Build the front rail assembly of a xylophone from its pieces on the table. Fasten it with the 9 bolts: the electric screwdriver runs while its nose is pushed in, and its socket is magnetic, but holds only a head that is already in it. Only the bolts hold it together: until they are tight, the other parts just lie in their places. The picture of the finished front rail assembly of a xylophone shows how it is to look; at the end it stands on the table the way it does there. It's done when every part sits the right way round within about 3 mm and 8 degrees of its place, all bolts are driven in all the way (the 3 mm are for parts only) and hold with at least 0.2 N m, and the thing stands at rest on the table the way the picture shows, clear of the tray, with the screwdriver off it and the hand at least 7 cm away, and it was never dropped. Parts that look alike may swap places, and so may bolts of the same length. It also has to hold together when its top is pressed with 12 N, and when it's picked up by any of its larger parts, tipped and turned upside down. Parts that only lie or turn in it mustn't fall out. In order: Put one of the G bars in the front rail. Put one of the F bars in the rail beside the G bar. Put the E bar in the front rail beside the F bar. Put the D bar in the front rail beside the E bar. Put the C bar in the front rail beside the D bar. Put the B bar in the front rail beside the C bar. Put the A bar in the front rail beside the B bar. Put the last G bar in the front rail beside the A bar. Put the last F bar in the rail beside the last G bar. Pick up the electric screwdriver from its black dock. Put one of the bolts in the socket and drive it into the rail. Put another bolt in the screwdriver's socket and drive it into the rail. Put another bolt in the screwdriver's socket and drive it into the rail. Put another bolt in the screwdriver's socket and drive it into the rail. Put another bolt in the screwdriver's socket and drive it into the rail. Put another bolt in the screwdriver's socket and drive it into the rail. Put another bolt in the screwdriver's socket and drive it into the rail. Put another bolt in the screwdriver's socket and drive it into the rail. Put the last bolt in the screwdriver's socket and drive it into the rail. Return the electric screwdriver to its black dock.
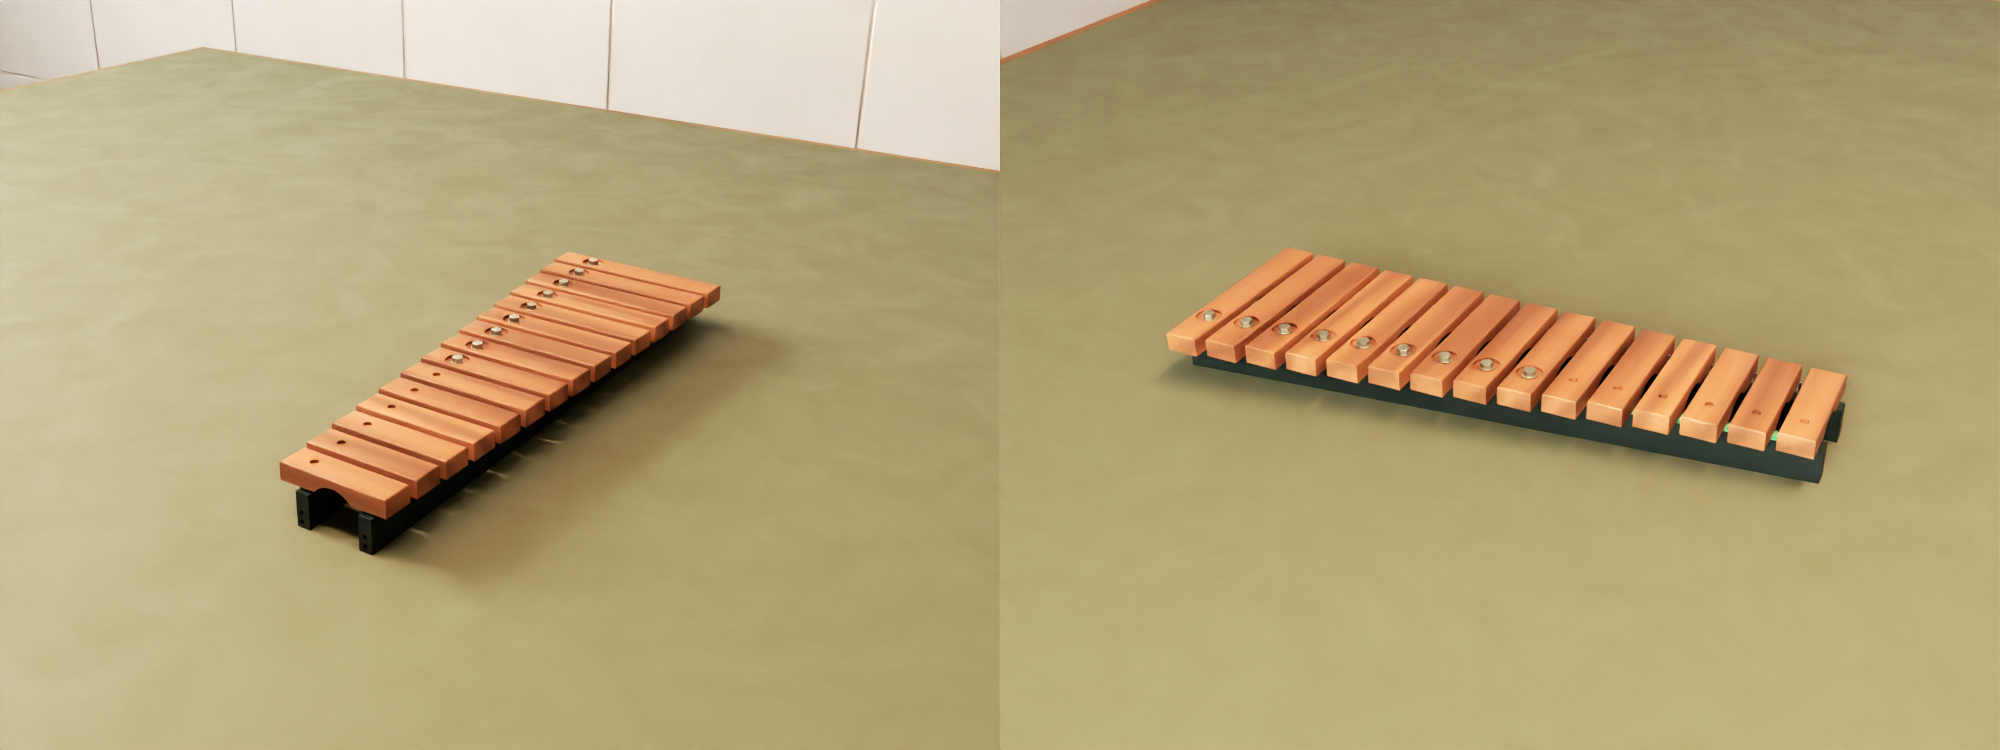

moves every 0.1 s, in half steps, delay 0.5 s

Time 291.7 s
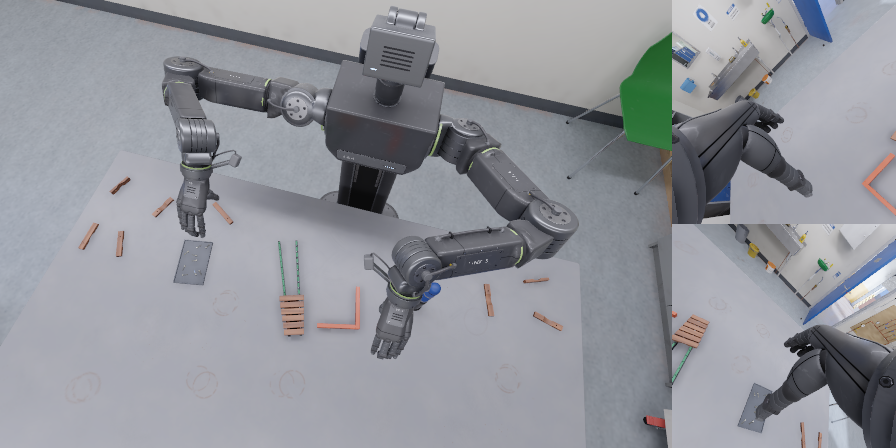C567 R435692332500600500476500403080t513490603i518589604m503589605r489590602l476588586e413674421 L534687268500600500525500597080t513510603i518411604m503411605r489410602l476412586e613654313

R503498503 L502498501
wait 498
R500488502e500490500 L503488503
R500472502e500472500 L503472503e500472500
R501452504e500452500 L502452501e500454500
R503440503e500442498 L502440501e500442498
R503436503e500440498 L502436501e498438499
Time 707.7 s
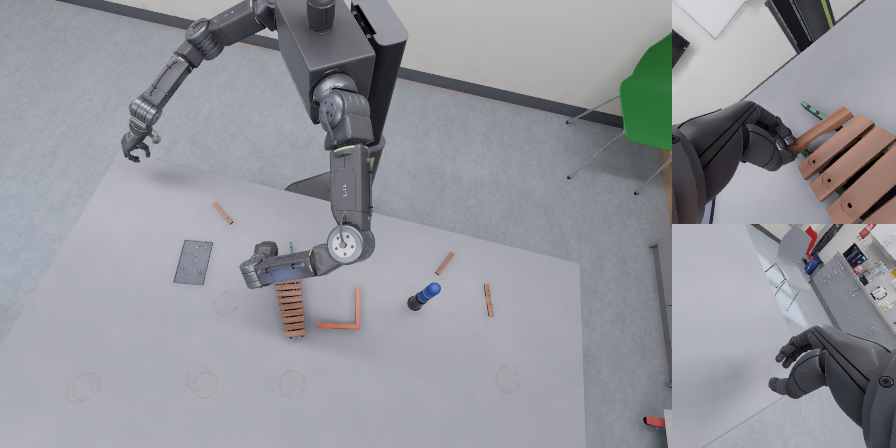C567 R346762419501600501409501458021t512522604i519557606m505556606r492533555l482532550e409700489 L464774333503600501496501400005t513471604i520455605m505452605r491464547l482465543e521691317

L502516501m500506497
L511512501e498498499
L518506499t501489496i498507497m500507496
L520502499
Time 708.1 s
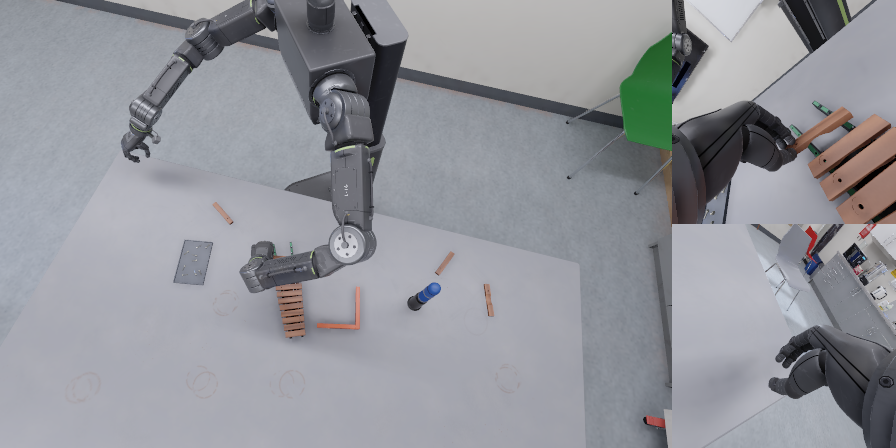C567 R346762419501600501409501458021t512522604i519557606m505556606r492533555l482532550e409700489 L461771333498600508502508400004t513471603i519455605m505452605r491464547l482465543e522691316

L521502501
Lt502489497
hold
hold
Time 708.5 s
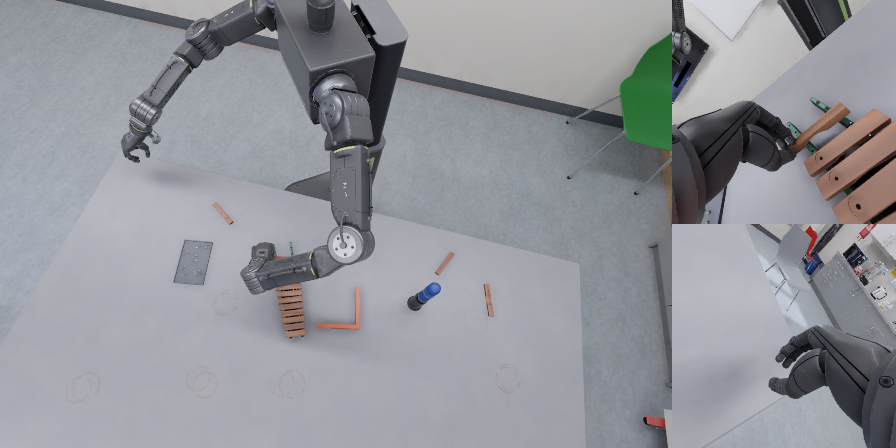C567 R346762419501600501409502458021t512522604i519557606m505556606r492533555l482532550e409700489 L461774333498600508502508400004t513470603i520455605m505452606r491464547l482465543e521692317

Lt502488496
Lm499507497
hold
hold
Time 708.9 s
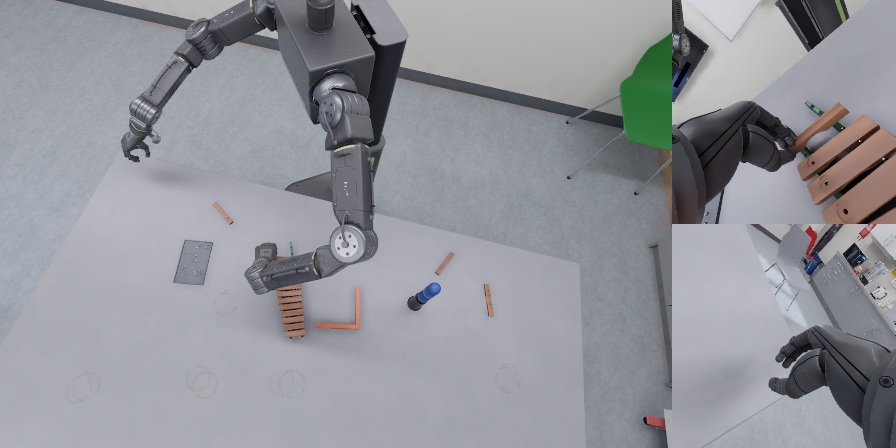C567 R346762419501600501409501458021t512522604i519557606m505556606r492533555l482532550e409700489 L464774333497600508502508400004t512470603i519455605m506452605r491464547l482465543e522690316

hold
hold
hold
hold
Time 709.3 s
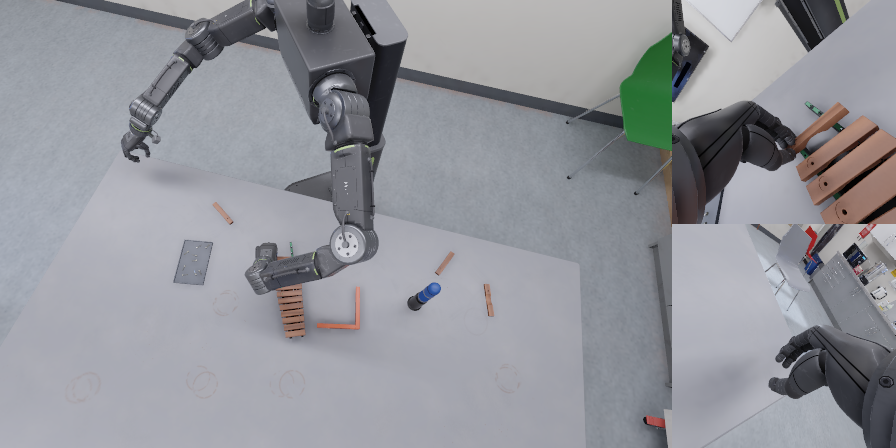C567 R346762419501600501409501458021t512522604i519557606m505556606r492533555l482532550e409700489 L464774333497600508502508400004t512470604i519455605m506452605r491464547l482465543e523690316

hold
hold
hold
hold
hold
hold
hold
Lt503488496
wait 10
L502500501499502502500
L498494500499504511500
L492486500500506516500
L488480501501508518500
L488482501500506516500
L492494502501504510500
L499506502
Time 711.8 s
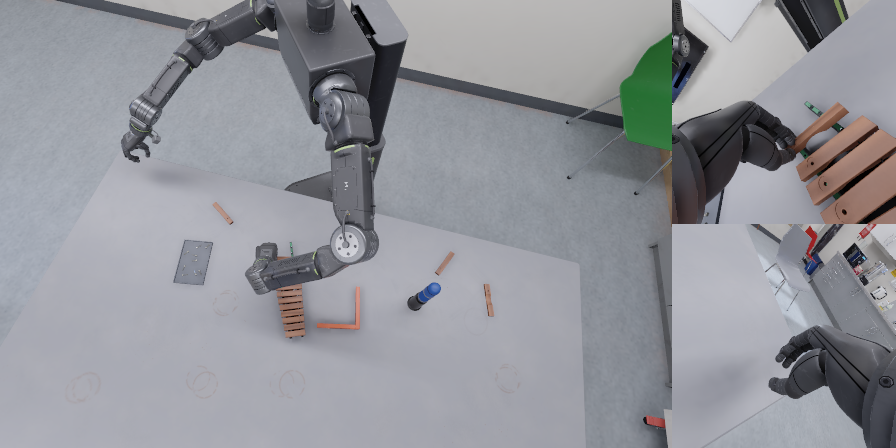C567 R346762419501600501409501458021t512522604i519557606m505556606r492533555l482532550e409700489 L464774333497600508502508400004t512470604i519455605m506452605r491464547l482465543e523690316

L501516504
L505518503
L511512501
L517506502
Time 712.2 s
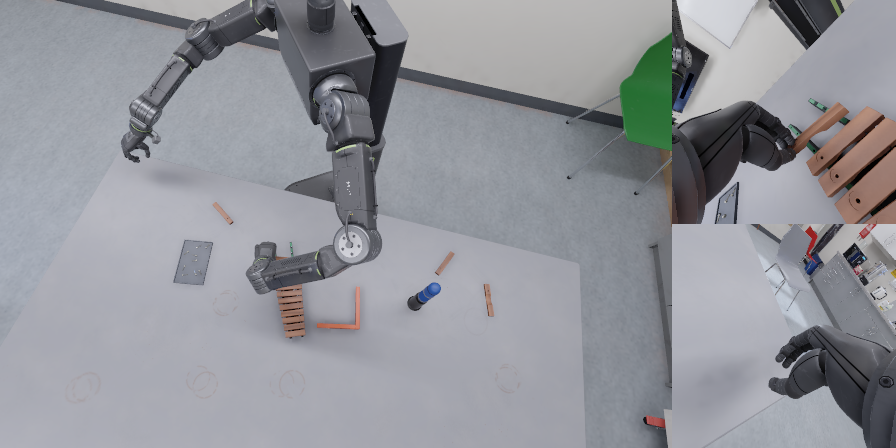C567 R346762419501600501409501458021t512522604i519557606m505556606r492533555l482532550e409700489 L462771333487599508497508400004t512470604i519455605m506452606r491464547l482465543e524689316

L521504501
L523506500
hold
hold
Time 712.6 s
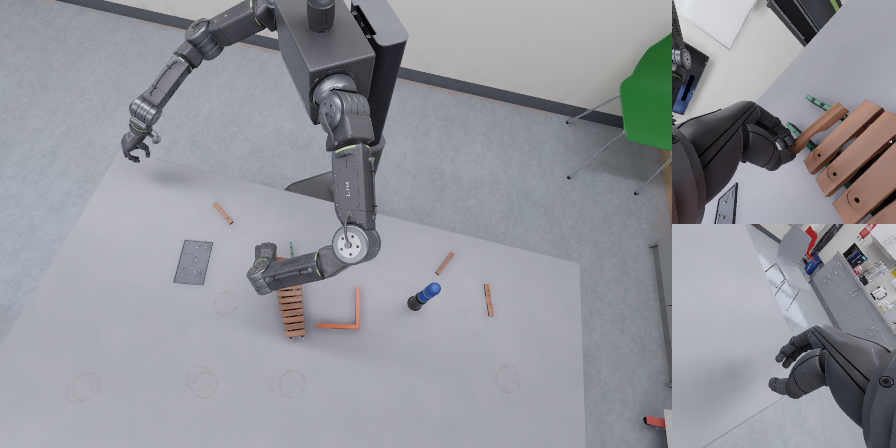C567 R346762419501600501409501458021t512522604i519557606m505556606r492533555l482532550e409700489 L461773333486599509497509400004t512470604i519455605m506452606r491464547l482465543e524690316

hold
hold
hold
hold
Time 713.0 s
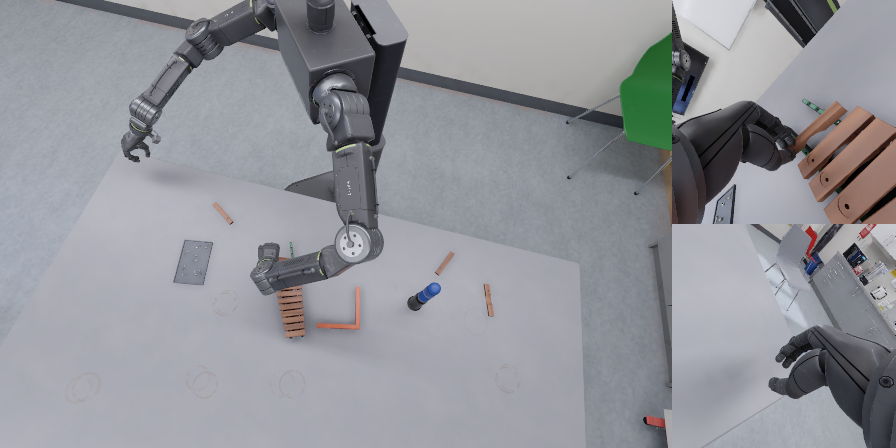C567 R346762419501600501409501458021t512522604i519557606m505556606r492533555l482532550e409700489 L464774333485599509497509400004t511470604i519456605m505452606r491464547l482465543e525689316

hold
hold
hold
hold
hold
hold
Lt504488496
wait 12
Lt505488496
hold
hold
L506504500
L500498500498500500500
L492488500499500502500
L488484501499500504500
L486484502501498504500t502488496
L490492502
L497502503500500502500
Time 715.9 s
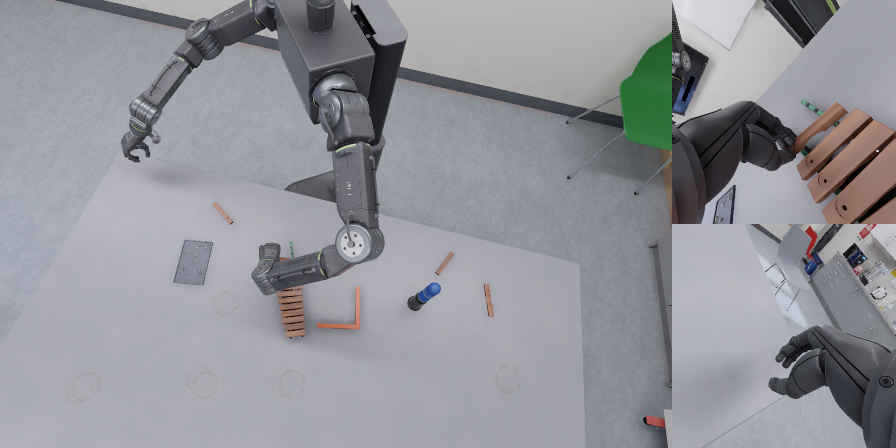C567 R346762419501600501409501458021t512522604i519557606m505556606r492533555l482532550e409700489 L464774333485599509497509400004t511470604i519456605m505452606r491464547l482465543e526689316

L500512502
L502518501
L506516500
L513508501
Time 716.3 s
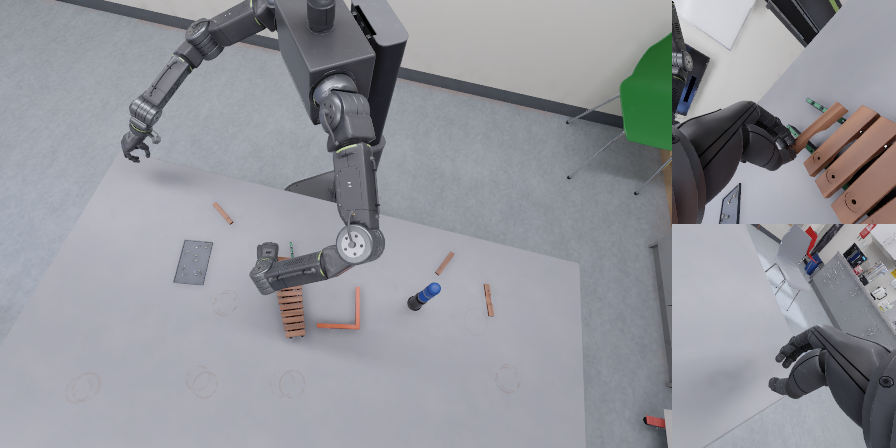C567 R346762419501600501409501458021t512522604i519557606m505556606r492533555l482532550e409700489 L462772333484598509497509400004t512470604i519455605m506452606r491464547l482465543e526688316

L519506501
L523506500
L521506501
hold
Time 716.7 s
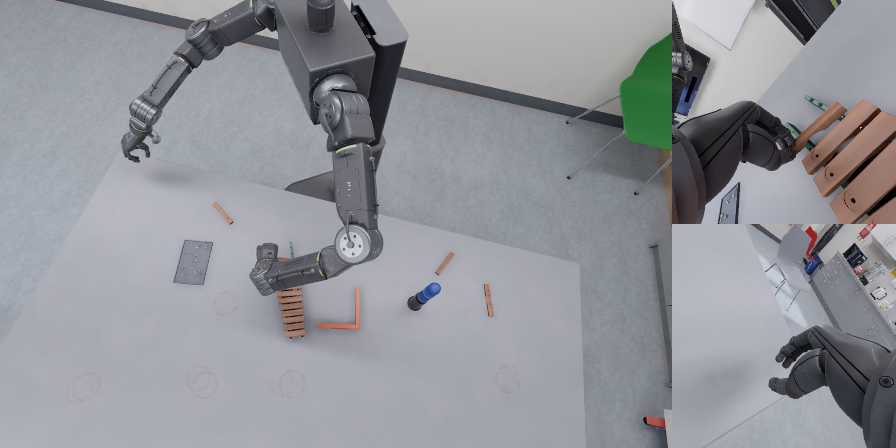C567 R346762419501600501409501458021t512522604i519557606m505556606r492533555l482532550e409700489 L462774333483598509497509400004t512470604i519455605m506452606r491464547l482465543e525690316

hold
hold
hold
hold
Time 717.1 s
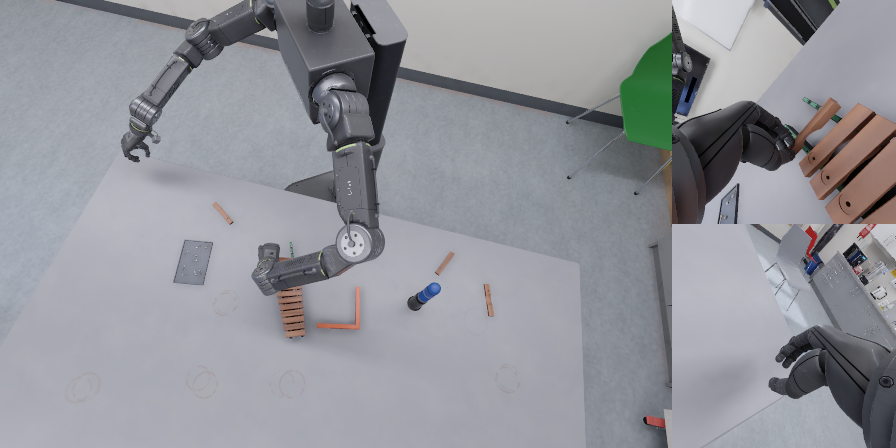C567 R346762419501600501409501458021t512522604i519557606m505556606r492533555l482532550e409700489 L464774333482598509497509400001t511470604i519456605m505456603r491464547l482465543e526689316

hold
hold
hold
hold
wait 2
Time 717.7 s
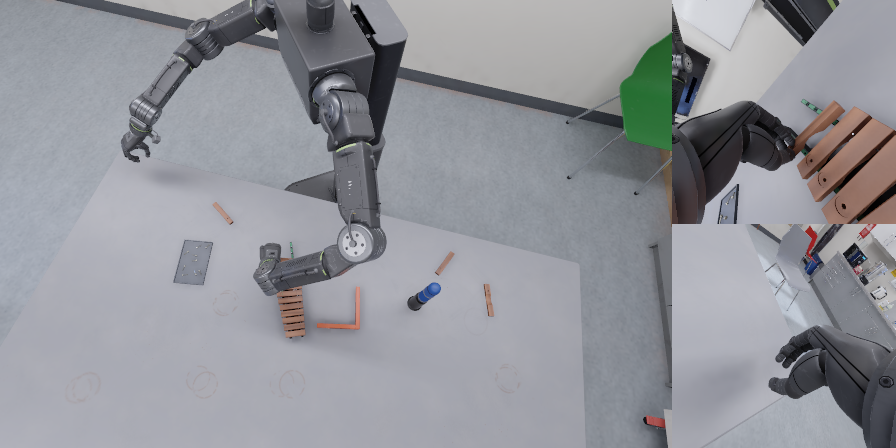C567 R346762419501600501409501458021t512522604i519557606m505556606r492533555l482532550e409700489 L464773333482598509497509400001t511470604i519456605m505457603r491464547l482465543e527688316

hold
hold
Lm500501500
hold
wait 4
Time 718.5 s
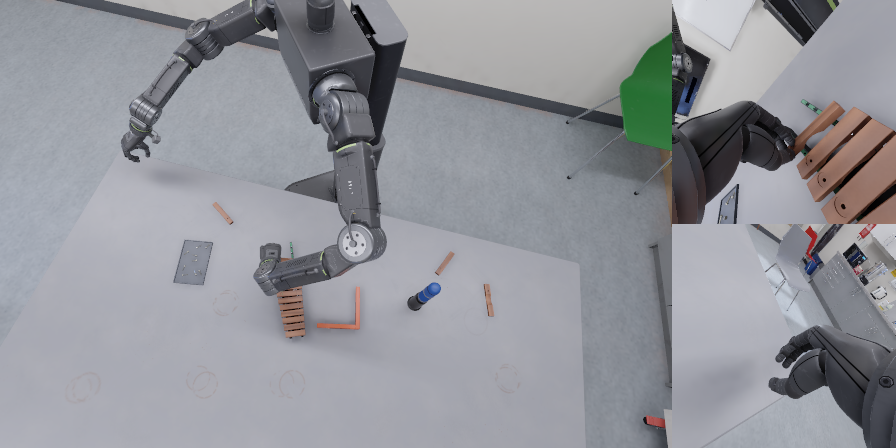C567 R346762419501600501409501458021t512522604i519557606m505556606r492533555l482532550e409700489 L464773333482598509497509400001t511470604i519456605m505457602r491464547l482465543e527688316

hold
hold
Lm500501501
hold
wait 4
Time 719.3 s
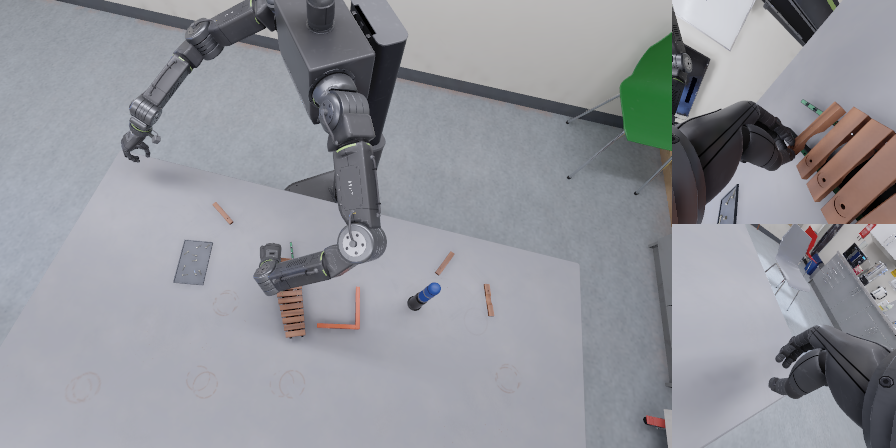C567 R346762419501600501409501458021t512522604i519557606m505556606r492533555l482532550e409700489 L464773333482598509497509400001t511470604i519456605m505457602r491464547l482465543e527688316

Lm500501499
hold
hold
hold
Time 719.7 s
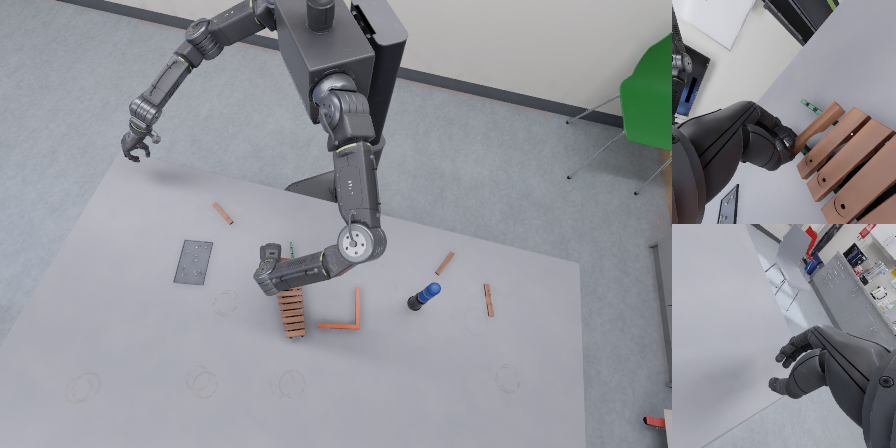C567 R346762419501600501409501458021t512522604i519557606m505556606r492533555l482532550e409700489 L464773333482598509497509400001t510470604i519456605m505457602r491464547l482465543e527688316

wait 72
L505506503
L507502502
L506500500t503491497i500504499m500499501r500500501l500500501
L504498501t503496499i501500500m500496502r501502503l500500502
L502492501t502506501i501491501m500488503r501501505l501502505
L503484503498500499500i501490501r501503506l501503506
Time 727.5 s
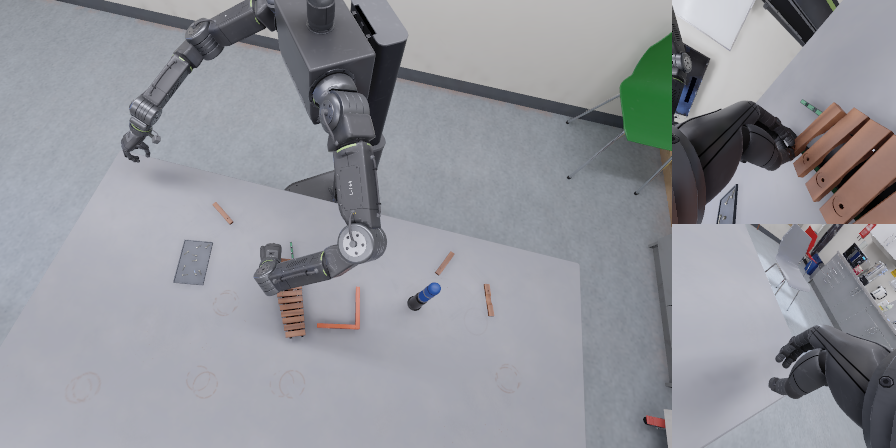C567 R346762419501600501409501458021t512522604i519557606m505556606r492533555l482532550e409700489 L465774333483598509497509400000t510469603i519456605m505458602r491464547l482465543e527688316

L500478502494506491500t501509501i500489500m500491501r500501505l500502505
L496476501489512482500t500509501i500491500m500492501r500500504
L491478498486514477500m500495500
L491482498485514475500t500504500i500497500
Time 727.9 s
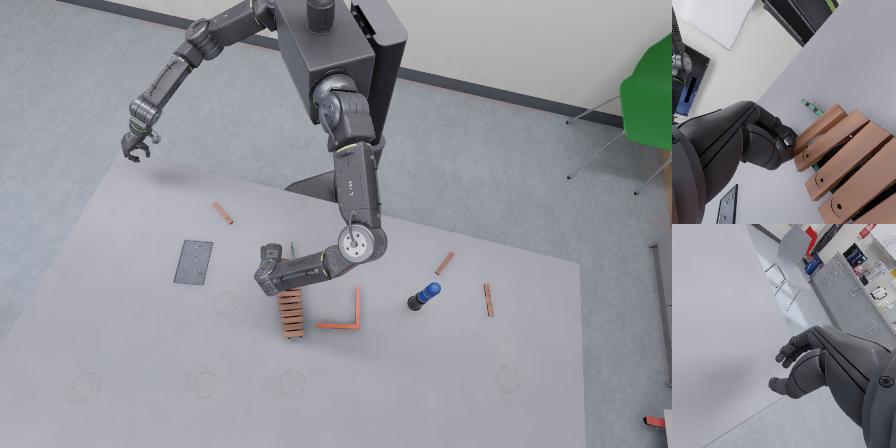C567 R346762419501600501409501458021t512522604i519557606m505556606r492533555l482532550e409700489 L465773333483598509497509400000t511468603i520455605m505457603r491465548l482465544e527688316

L493488498489510480500
hold
hold
hold
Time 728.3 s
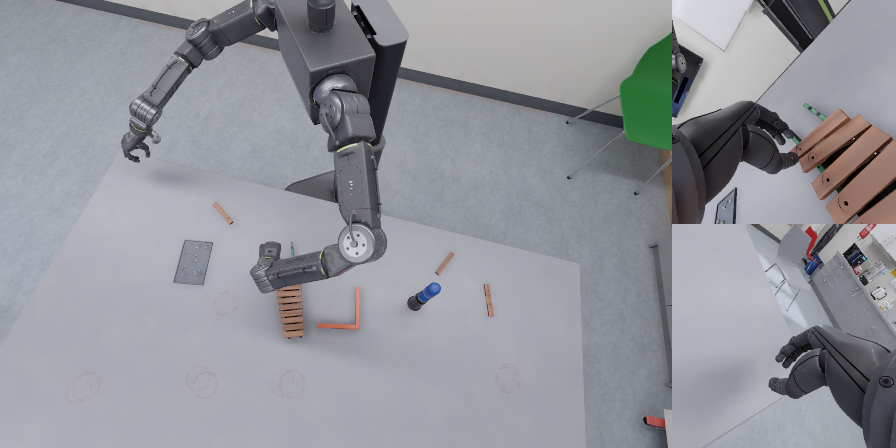C567 R346762419501600501409501458021t512522604i519557606m505556606r492533555l482532550e409700489 L465770332489599506493505400022t512478604i520443605m505444605r492466554l482467550e527687315

hold
hold
hold
hold
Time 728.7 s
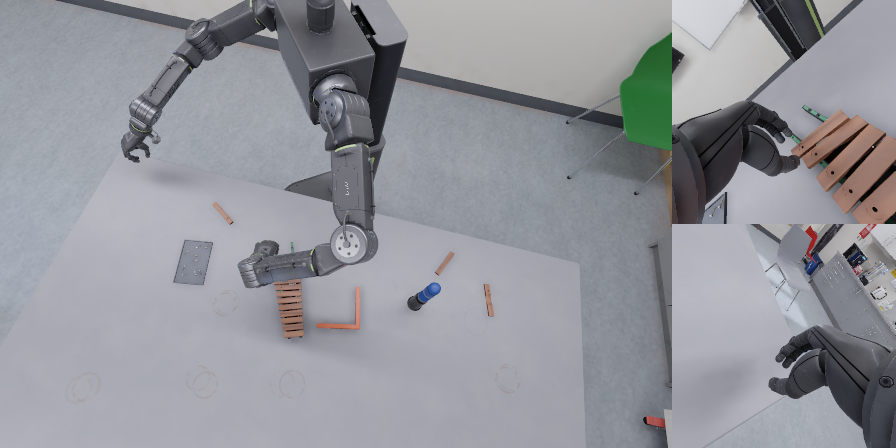C567 R346762419501600501409501458021t512522604i519557606m505556606r492533555l482532550e409700489 L464768332500600500488500401026t512480604i520441605m505442605r492466555l482467550e522688315

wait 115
L497506503506500500500
L493516504514500498500
L491524504516500498500
L491526504514500498500e467524508
L495524503510500499500
L499522502
L500516508e486506502
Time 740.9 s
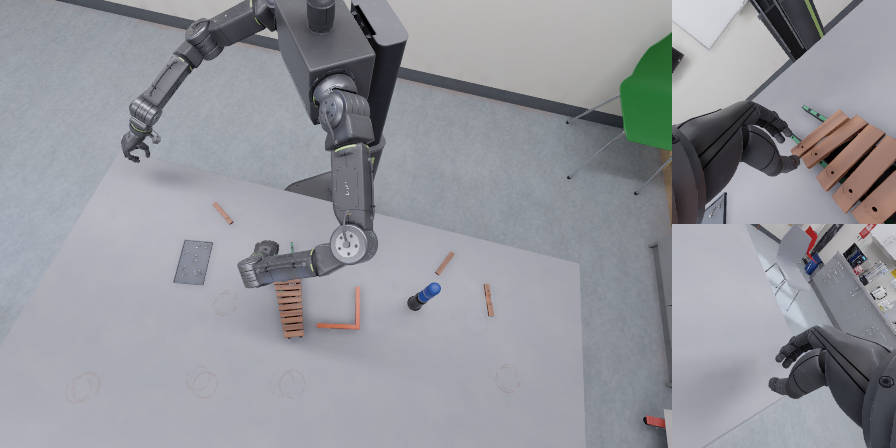C567 R346762419501600501409501458021t512522604i519557606m505556606r492533555l482532550e409700489 L464768332500600500488500401026t512480604i520441605m505442605r492466555l482467550e522689315

L502508510
L503502512
L503498512
L503498512
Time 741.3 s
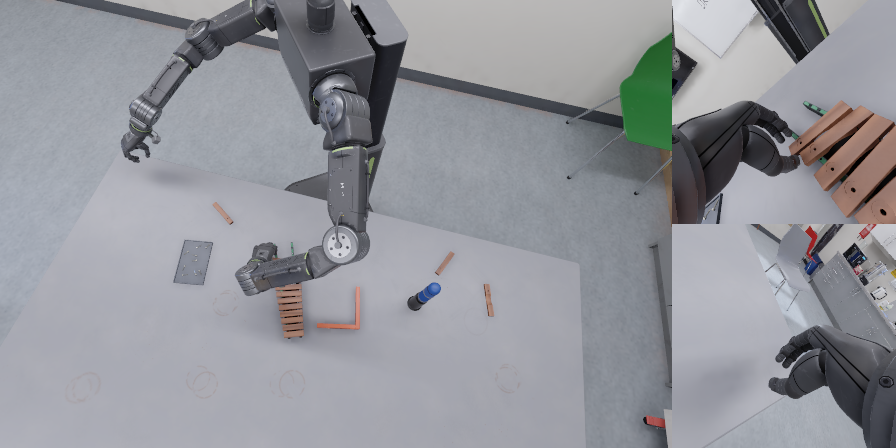C567 R346762419501600501409501458021t512522604i519557606m505556606r492533555l482532550e409700489 L463773332501599510488510401026t512480604i520441605m505442605r492466555l482467550e517693317

L503498512
L503498512
L503498512
L502500510
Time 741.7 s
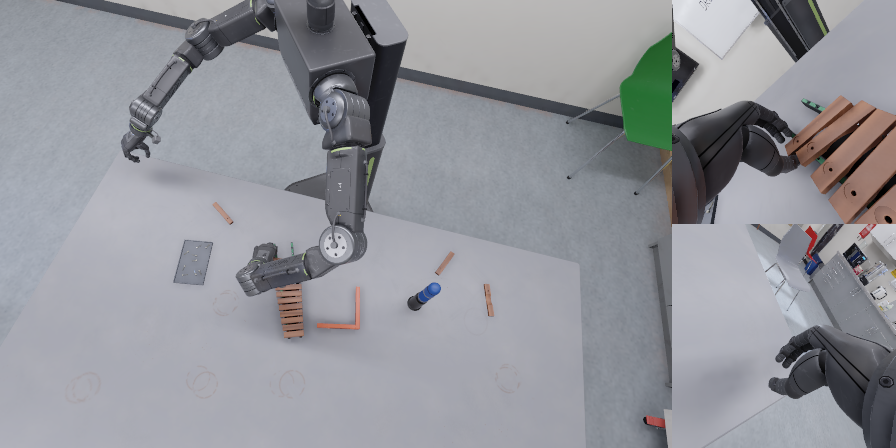C567 R346762419501600501409501458021t512522604i519557606m505556606r492533555l482532550e409700489 L463775333501599511488511401026t512480604i520441605m505442605r492466555l482467550e516693317

hold
hold
L503498503
hold
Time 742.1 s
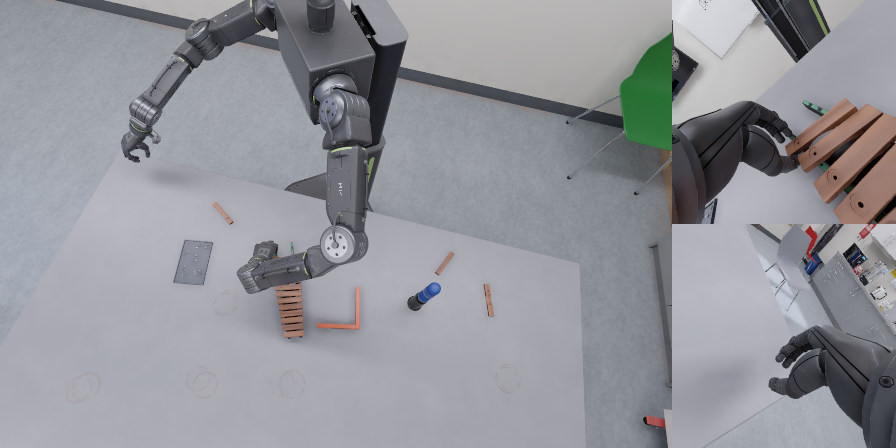C567 R346762419501600501409501458021t512522604i519557606m505556606r492533555l482532550e409700489 L463775335501599511488511401026t512480604i520441605m505442605r492466555l482467550e517693317

hold
hold
hold
hold
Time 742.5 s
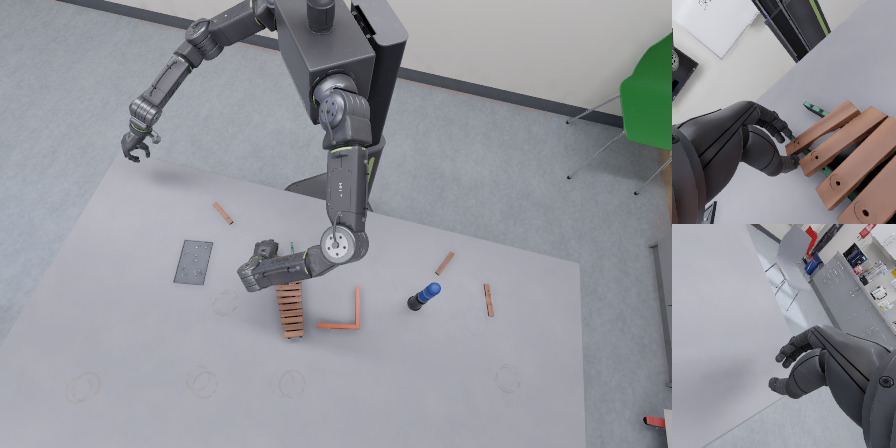C567 R346762419501600501409501458021t512522604i519557606m505556606r492533555l482532550e409700489 L463776336501599511488511401026t512480604i520442605m505442605r492466555l482467550e517693317

hold
hold
hold
hold
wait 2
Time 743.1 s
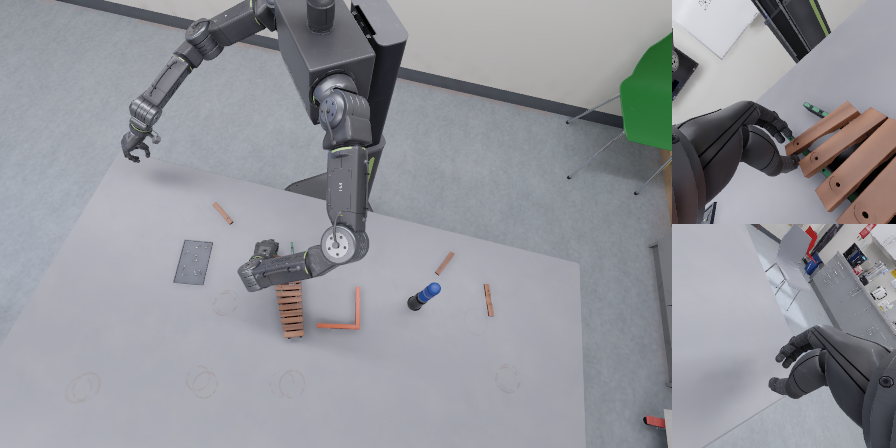C567 R346762419501600501409501458021t512522604i519557606m505556606r492533555l482532550e409700489 L463775336501599511488511401026t512480604i520442605m505442605r492466555l482467550e517693317

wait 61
L506498500
L510496499
L515496500
L515496500498502500500t500502500i500498500m500498500
L510496499
Lt500504500i500496500m500496500
hold
hold
hold
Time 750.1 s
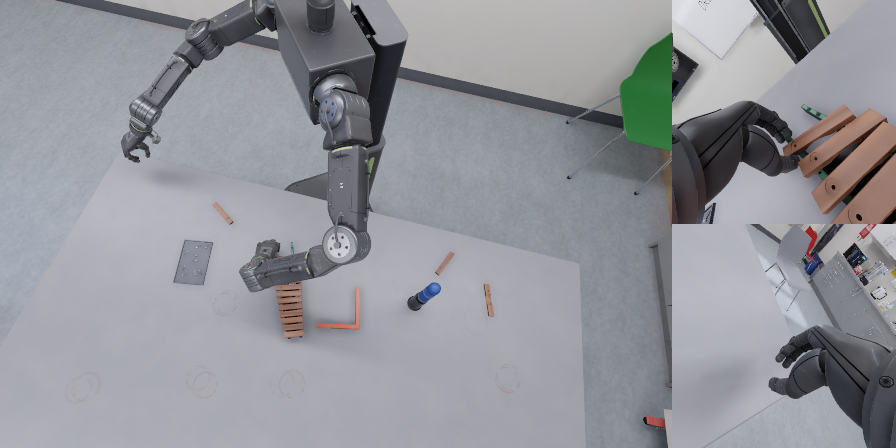C567 R346762419501600501409501458021t512522604i519557606m505556606r492533555l482532550e409700489 L465775336501599511488511401026t512480604i520442605m505442605r492466555l482467550e518692317

Lt500501500i500499500m500499500
L500500500
L500500498
L500500494
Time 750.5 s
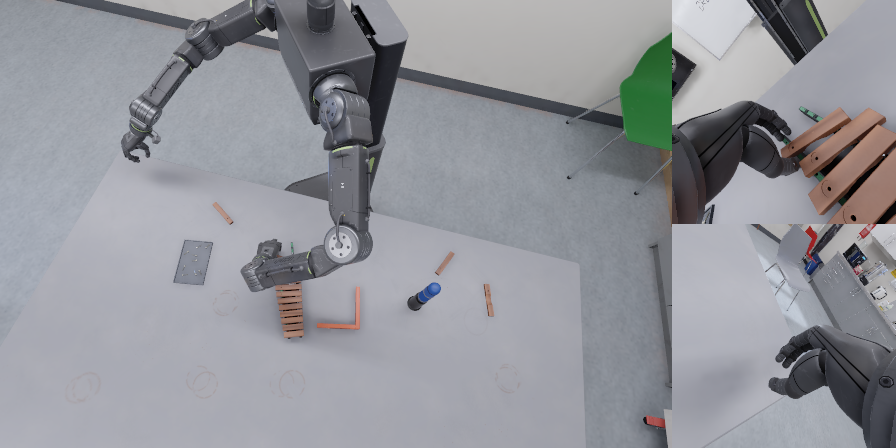C567 R346762419501600501409501458021t512522604i519557606m505556606r492533555l482532550e409700489 L466775335501599510487510401033t512483604i520438605m505438605r492466555l482467550e519692316

L500498492
hold
hold
hold
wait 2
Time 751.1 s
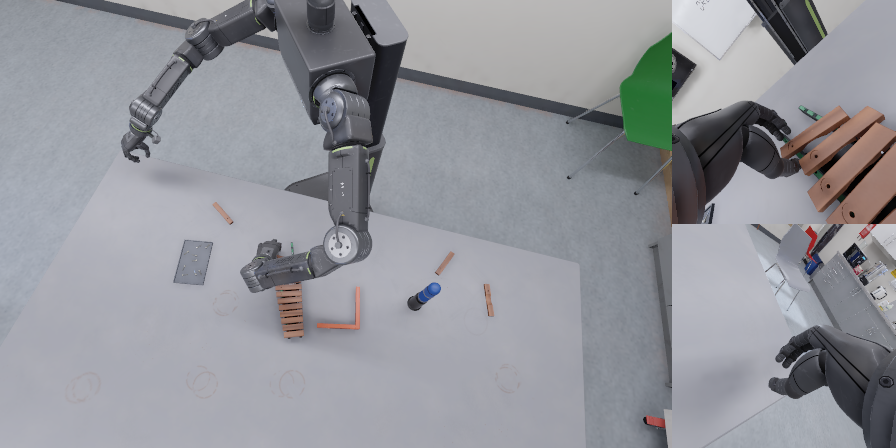C567 R346762419501600501409501458021t512522604i519557606m505556606r492533555l482532550e409700489 L465775335501599510487510401035t512484604i520437605m505437605r492466555l482467550e519692317

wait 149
L499498502
L497498503500502500500i500501500
L495498505496510501500t501498500m500501500
L498500507494520501500t501494499i500503499m500503499r500500499l500500499
L500500506492524502500t501489498i499505499m500505498r500500497l501500498
L501500506492520502500t501487497i499507499m500507498
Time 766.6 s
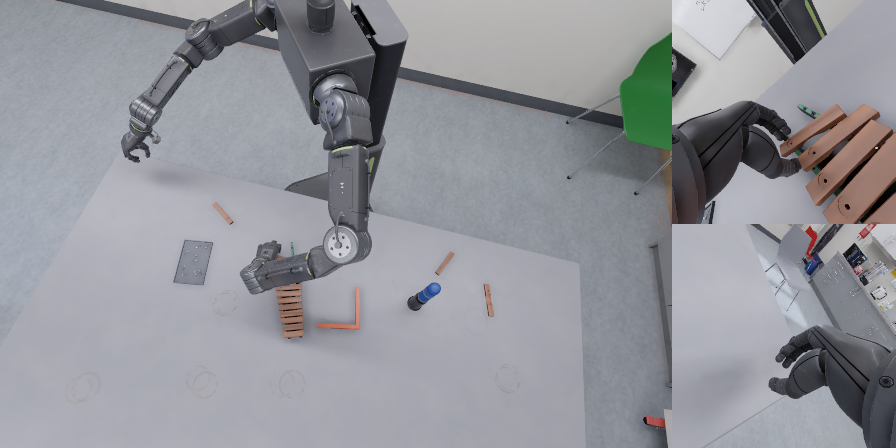C567 R346762419501600501409501458021t512522604i519557606m505556606r492533555l482532550e409700489 L465775334501599510487510401035t512484604i520437605m505437605r492466555l482467550e519692317

L501498506494514500500t501489498l501500498e487496499
Lt501492499i500505500m500505500r500500498l500500498
Lt499509503i501497501m500497502r500500502l500500502
Lt499512503
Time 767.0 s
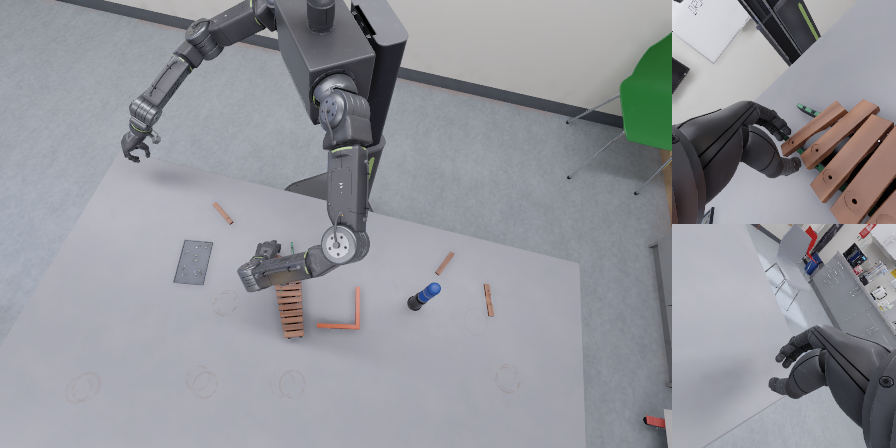C567 R346762419501600501409501458021t512522604i519557606m505556606r492533555l482532550e409700489 L465775334501600508480508402030t513481604i520439605m505438605r492466555l482467550e517692317

Lt499513503i501496501m501496502l500500503
Lt500501500i500502500m500502500r500500502
Lt500493499i500502500m500502500
Lt501485497i499505499m500505499r500500499l500500498
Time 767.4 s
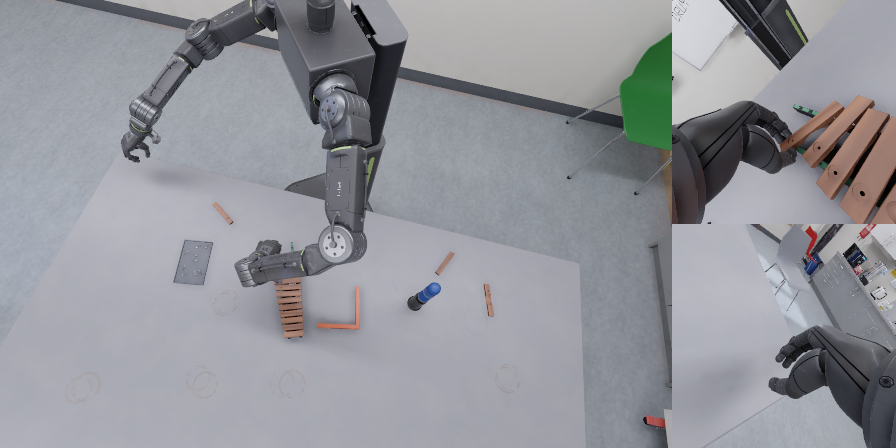C567 R346762419501600501409501458021t512522604i519557606m505556606r492533555l482532550e409700489 L465775335501600505472505404014t514471602i519444604m505444603r492466552l483467547e516692317

Lt501483496i499506499m500506498r500500497
Lt501491498i499504499m500503499
Lt501491497i499505498m500505498r500500498l500500498
Lr500500498
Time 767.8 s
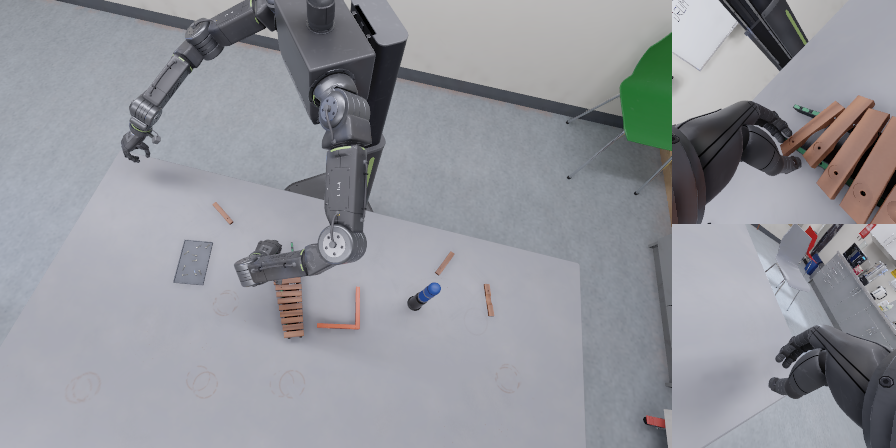C567 R346762419501600501409501458021t512522604i519557606m505556606r492533555l482532550e409700489 L465775335502600505472505404027t513481605i520442605m505442605r492466555l483467550e516692317

Lt501491497i500506499m500506498r500500498l501500498
Lr500500498l501499498
Lr500500498
Lt501490497r499500498l500500498
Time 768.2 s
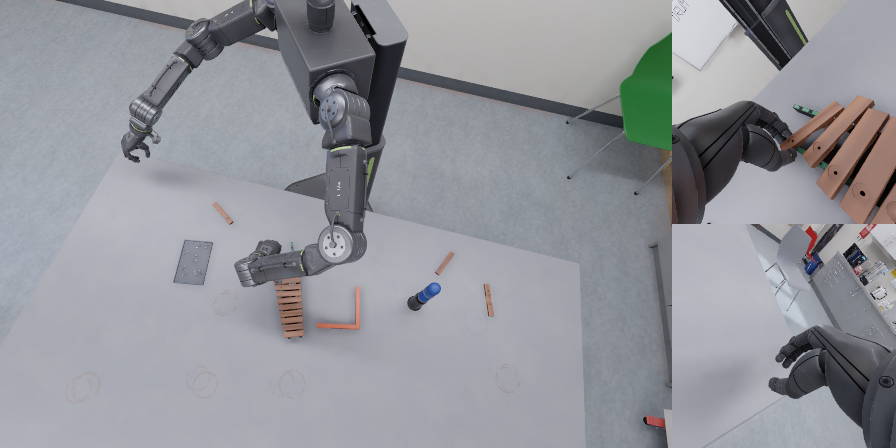C567 R346762419501600501409501458021t512522604i519557606m505556606r492533555l482532550e409700489 L465775335502600505472505404013t513471603i519445605m505445605r492466553l482467548e516692317

Li499506498r499500498l500500498
hold
Lr500499499l500499499
Lr500499499
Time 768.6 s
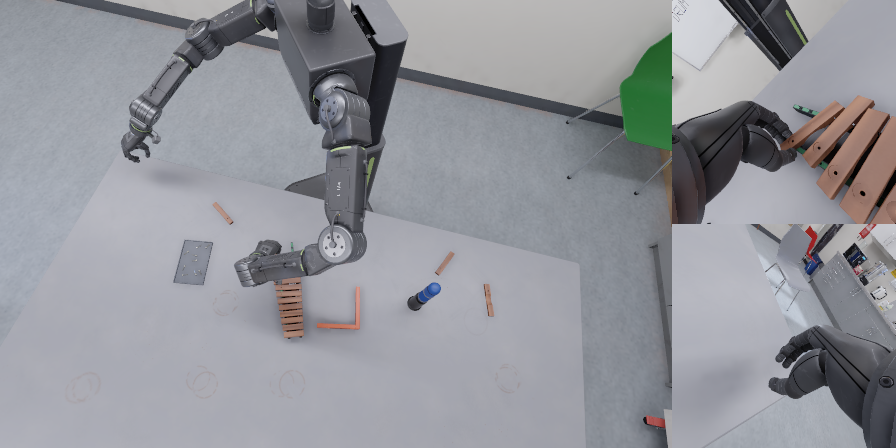C567 R346762419501600501409501458021t512522604i519557606m505556606r492533555l482532550e409700489 L465775335502600505472505404012t513471603i520446605m506446604r492466550l483467545e516692317

hold
Lr500499499l500499499
hold
Lr500499499
hold
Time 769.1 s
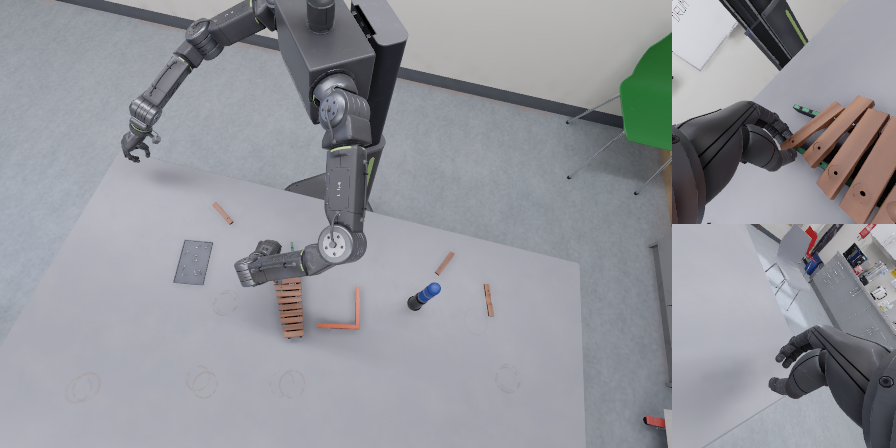C567 R346762419501600501409501458021t512522604i519557606m505556606r492533555l482532550e409700489 L465775335502600505472505404012t513471603i520446605m506446604r492465548l482466543e516692317

hold
hold
hold
hold
Lt501489497
hold
hold
Lt501489496
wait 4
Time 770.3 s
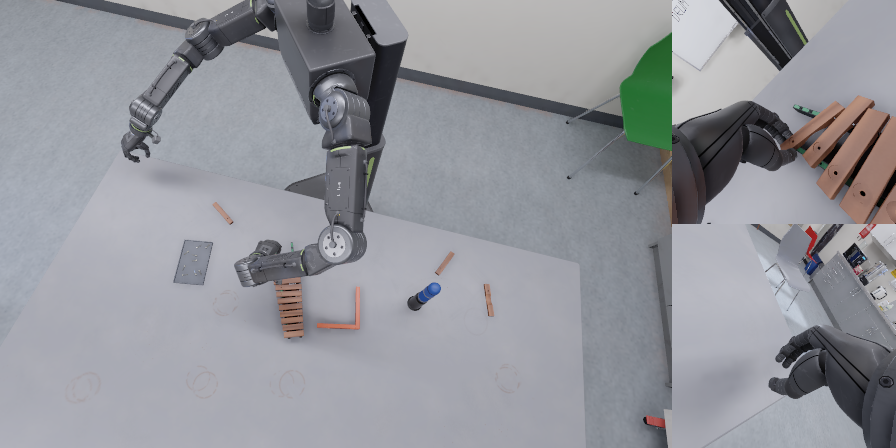C567 R346762419501600501409501458021t512522604i519557606m505556606r492533555l482532550e409700489 L465775335502600505472505404012t513471604i520446605m506446604r492464547l482465542e516692317

hold
hold
hold
Lm499505499
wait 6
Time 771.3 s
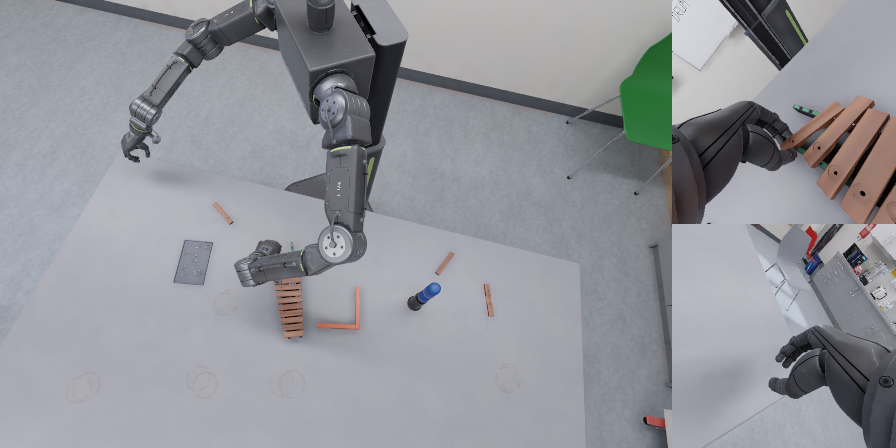C567 R346762419501600501409501458021t512522604i519557606m505556606r492533555l482532550e409700489 L465775335502600505472505404012t513471604i520446605m506446604r492464547l482465542e516692317

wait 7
Lt500489496
hold
hold
Lt501489496
hold
hold
hold
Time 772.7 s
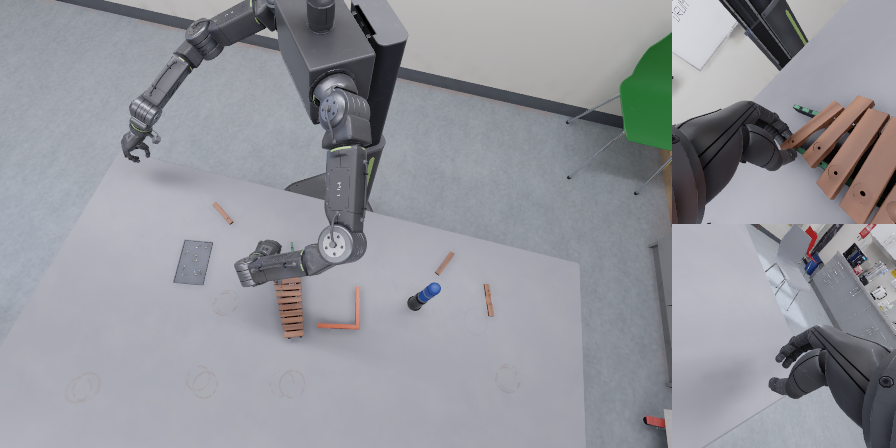C567 R346762419501600501409501458021t512522604i519557606m505556606r492533555l482532550e409700489 L465775335502600505472505404012t513470604i520446605m505446605r492464547l482465542e516692317

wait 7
Lm500506498
hold
hold
hold
L502500500500496500500
L501500498500490500500
L501500496498486500500
L503500497498488500500
L504500499498492500500
hold
Lt502489496
hold
